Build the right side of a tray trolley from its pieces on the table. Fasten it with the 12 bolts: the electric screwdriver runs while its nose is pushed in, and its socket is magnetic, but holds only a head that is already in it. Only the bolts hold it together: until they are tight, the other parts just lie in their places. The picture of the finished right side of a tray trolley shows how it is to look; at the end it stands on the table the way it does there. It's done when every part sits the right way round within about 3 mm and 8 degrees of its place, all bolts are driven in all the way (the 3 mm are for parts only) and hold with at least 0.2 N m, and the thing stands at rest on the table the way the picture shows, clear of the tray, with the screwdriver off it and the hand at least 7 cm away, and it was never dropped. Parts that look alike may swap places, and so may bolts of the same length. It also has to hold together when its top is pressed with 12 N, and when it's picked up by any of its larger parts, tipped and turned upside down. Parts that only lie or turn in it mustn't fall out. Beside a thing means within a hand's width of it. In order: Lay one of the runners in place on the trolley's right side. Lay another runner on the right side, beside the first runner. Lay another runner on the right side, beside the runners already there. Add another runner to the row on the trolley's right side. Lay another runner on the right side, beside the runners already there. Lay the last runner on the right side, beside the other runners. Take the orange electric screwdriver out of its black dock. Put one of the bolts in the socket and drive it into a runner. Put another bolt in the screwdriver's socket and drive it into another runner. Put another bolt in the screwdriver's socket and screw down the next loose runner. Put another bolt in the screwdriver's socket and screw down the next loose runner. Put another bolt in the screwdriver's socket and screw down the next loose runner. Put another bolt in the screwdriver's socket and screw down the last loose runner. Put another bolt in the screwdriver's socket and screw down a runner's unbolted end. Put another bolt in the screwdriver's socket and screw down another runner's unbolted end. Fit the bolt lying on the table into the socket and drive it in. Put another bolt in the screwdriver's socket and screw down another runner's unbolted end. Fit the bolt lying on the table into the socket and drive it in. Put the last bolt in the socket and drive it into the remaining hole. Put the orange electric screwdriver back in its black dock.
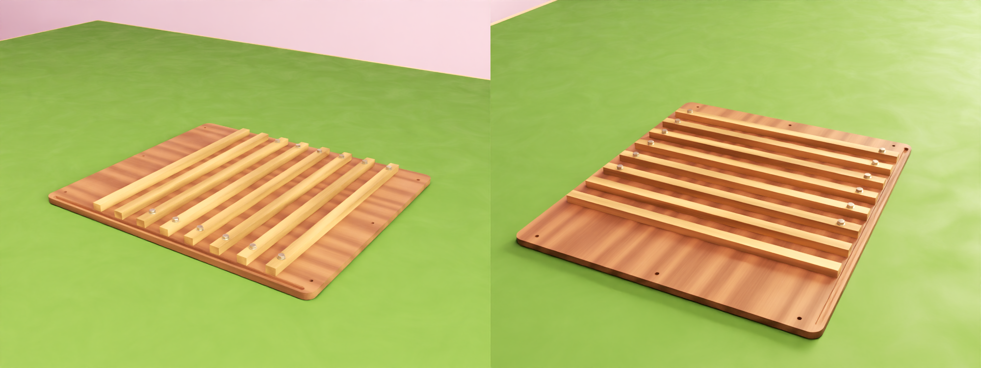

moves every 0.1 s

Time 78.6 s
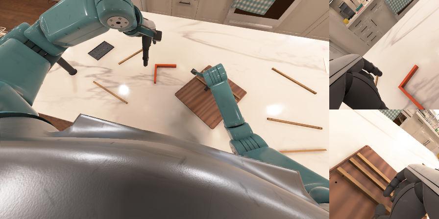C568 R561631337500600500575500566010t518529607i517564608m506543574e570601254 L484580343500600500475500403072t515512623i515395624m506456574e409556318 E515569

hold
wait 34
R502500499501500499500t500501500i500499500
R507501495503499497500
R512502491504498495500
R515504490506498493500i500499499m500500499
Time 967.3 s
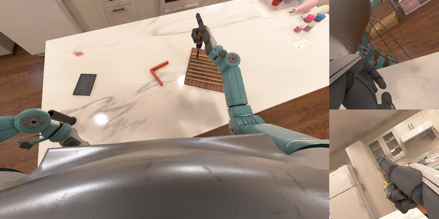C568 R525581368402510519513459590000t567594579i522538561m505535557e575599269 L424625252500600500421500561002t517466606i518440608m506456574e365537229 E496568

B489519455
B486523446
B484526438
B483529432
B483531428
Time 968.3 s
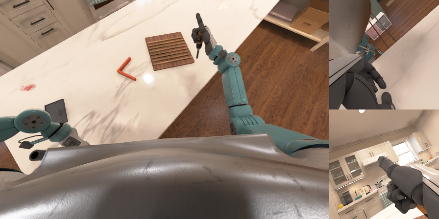C568 R525581371402511518512459590000t567594579i522538561m505535557e575599270 L424626255500600500421500561002t517466606i518440608m506456574e365538232 E496568

B485525441
B487521450
B490517459
B492512470
B495508481
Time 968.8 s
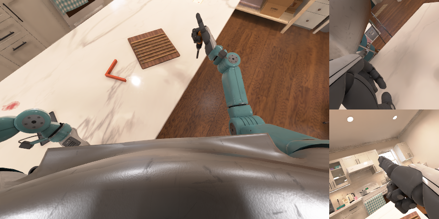C569 R522579371402511518513459590000t567594579i522538561m505535557e572597271 L420624255500600500421500561002t517466606i518440608m506456574e362536233 E496568

hold
hold
hold
hold
hold
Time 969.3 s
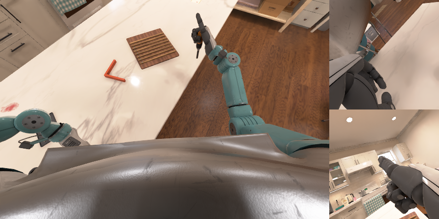C568 R522581372402510516511459591000t567594579i522538561m505535557e574599273 L423625255500600500420500559002t517466606i518440608m506456574e364538231 E496568

hold
hold
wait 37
L497497502
L492493504
L484487508
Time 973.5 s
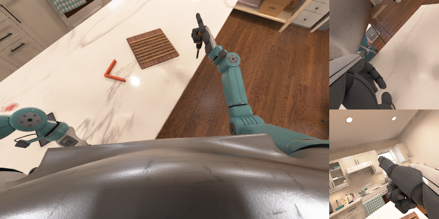C568 R522581372402510516511459591000t567594579i522538561m505535557e574599273 L420623256500600500420500559002t517466606i518440608m506456574e364537230 E496568

L476482512
L468478517
L462475520
L458477521
L456482522
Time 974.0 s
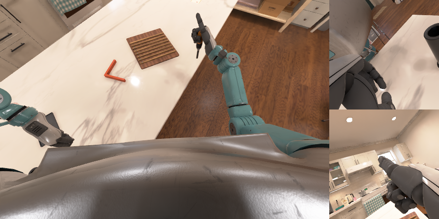C568 R522581372402510516511459590000t567594579i522538561m505535557e574599273 L403612264500600500419500559002t517466606i518440608m506456574e364532224 E496568

L455490523
L455497523500501501500
L455506523
L456513523
L458520523
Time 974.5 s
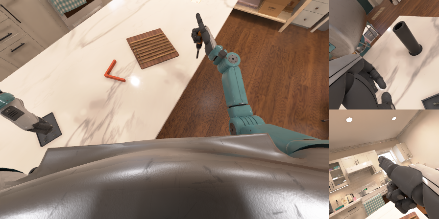C568 R522581372402510516511459591000t567594579i522538561m505535557e574599273 L377613278500600500420500560002t517466606i518440608m506456574e364535231 E496568

L459526522
L463527519
L469525515500501501500
L477519511
L485513508
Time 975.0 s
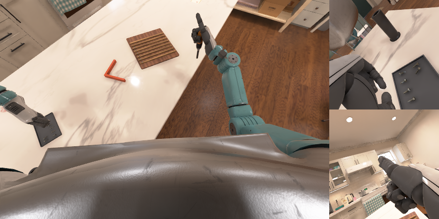C568 R522581372402511516511459591000t567594579i522538561m505535557e574599273 L360624286501600500420501560002t517466606i518440608m506456574e367544247 E496568

L492508504e503502511
hold
hold
hold
hold
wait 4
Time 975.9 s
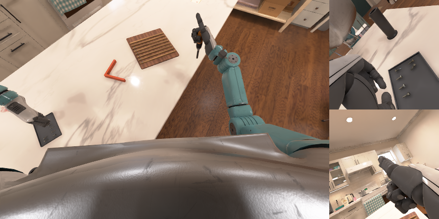C568 R522581372402510516511459591000t567594579i522538561m505535557e574599273 L359626287500600500420500560002t517466606i518440608m506456574e368544250 E496568

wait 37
L499501500500499499500
L497505498499498498500
L494510497497496496500
L491515496495494494500
L490517495495494494500
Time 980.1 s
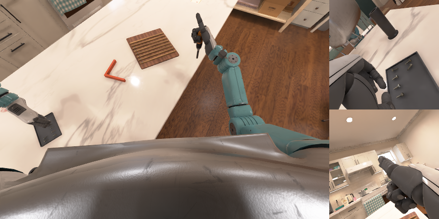C568 R522581372402510516511459590000t567594579i522538561m505535557e574599273 L357630285506600496417507555002t517466606i518440608m506456574e370549255 E496568

L494516496497496496500
L497513498499498498500
L499510499
L500507500
L499505500
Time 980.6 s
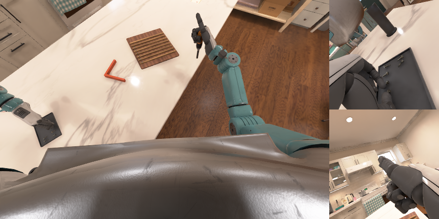C568 R522581372402510516511459591000t567594579i522538561m505535557e574599273 L356636284511599494415512552002t517466606i518440608m506456574e376558262 E496568

hold
L500501500
L500501500
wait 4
Lt501501501
hold
hold
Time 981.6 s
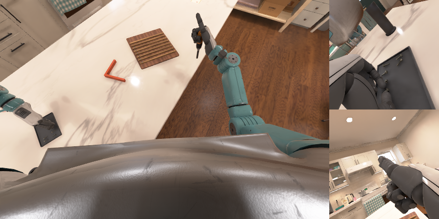C568 R522581372402510516511459591000t567594579i522538561m505535557e574599273 L355637284510599494415512552002t518465606i518440608m506456574e377559263 E496568

hold
Lt500502502
hold
hold
hold
hold
hold
hold
Lt500503502
hold
hold
Lt500503501
hold
hold
hold
hold
hold
Lt500503502
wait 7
Lt500502501
hold
hold
hold
hold
hold
L500502500t500502500
hold
L500502500
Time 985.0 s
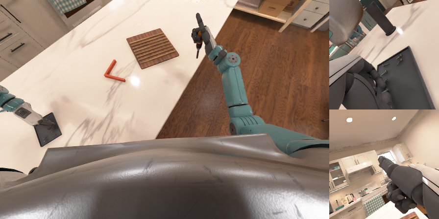C568 R522581372402510516511459591000t567594579i522538561m505535557e574599273 L355637284510599494415512552002t518466605i518440608m506456574e377559264 E496568

Lt500501500
Lt500501500
hold
Lt500501500
Lt500502502i500501500
Lt500499501i500503499m500500499
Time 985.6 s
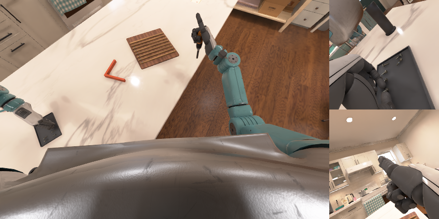C568 R522581372402510516511459591000t567594579i522538561m505535557e574599273 L355637284510599494415512552002t518466604i519441608m506456574e377559264 E496568

Lt500497500i500505498m500500497
Lt501496499i501506497
Lt501496499m500500497
L500500500t501497500i501503499m500500497
Lt500497500i500502500m500500497
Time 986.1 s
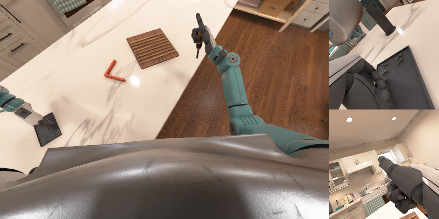C568 R522581372402510516511459591000t567594579i522538561m505535557e574599273 L355637284510599494415512552000t518462604i519447605m506456570e378559264 E496568

Li500502500m500500497
Lt500497499i500503500m500500497
Lt500496499m500500497
Lm500500497
Li501504498m500500497
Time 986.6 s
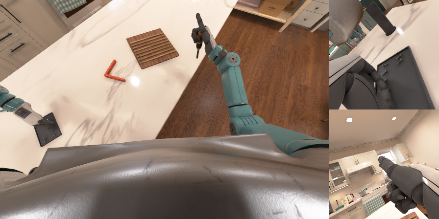C568 R522581372402510516511459590000t567594579i522538561m505535557e574599273 L355637284510599494415512552000t518461605i519447607m506456566e378559264 E496568

Lt500495498
L500502499m500499498
hold
hold
hold
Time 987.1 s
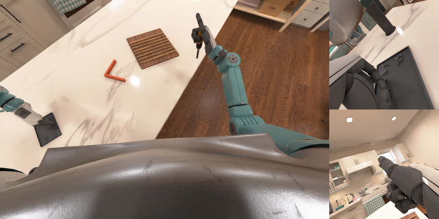C568 R522581372402510516511459591000t567594579i522538561m505535557e574599273 L355637284510599494415512552000t518461605i520447607m506455563e378559264 E496568

hold
hold
hold
L500500500
L500498500
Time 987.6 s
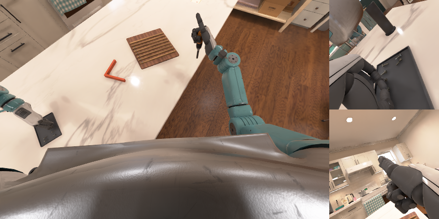C568 R522581372402510516511459591000t567594579i522538561m505535557e574599273 L355637284510599494415512552000t518460605i520447607m506455563e378559264 E496568

L500494500t501497499
L500489500
L500484499i501505498
L501482499
L500485499
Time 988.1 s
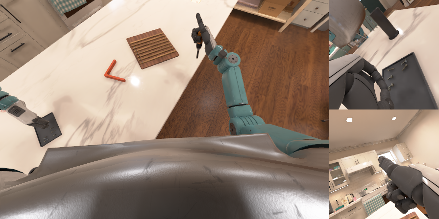C568 R522581372402510516511459590000t567594579i522538561m505535557e574599273 L355632284510599494415512552000t518460605i520447607m506455563e372553258 E496568

L500490500i500504497
L500495500
hold
L500500500
hold
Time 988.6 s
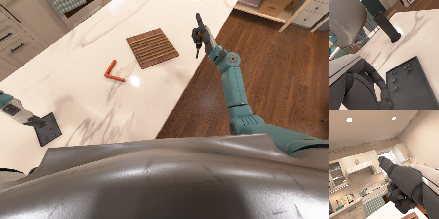C568 R522581372402510516511459591000t567594579i522538561m505535557e574599273 L355628284510599494415512552000t518460605i519448607m506455563e371551257 E496568

hold
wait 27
Li501505497
hold
hold
R499500499 L501500500
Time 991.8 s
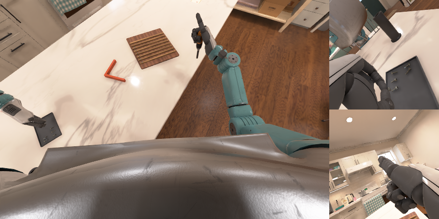C568 R522581372402510516511459591000t567594579i522538561m505535557e574599273 L355628284510599494415512552000t518460605i519448607m506455563e371551257 E496568

R497500495501499499500 L503500502
R493501489502497498500 L506499503499499501500
R487502480504495497500 L512499506499497501500
R482504471506492496500 L517499508499495501500
R476505463508490495500 L521499510499494502500
